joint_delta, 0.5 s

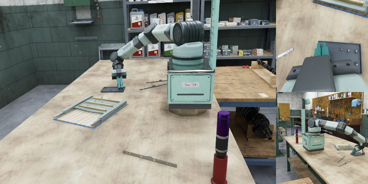R joints 64 91 50 58 -28 84 -132, 405 -285 786, -20 69 -70, 96 27 -1, 6. Camera 81 1213 1284, 13 -93 -33, -99 -12 -5

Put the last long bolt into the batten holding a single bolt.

R529344492768478279665497
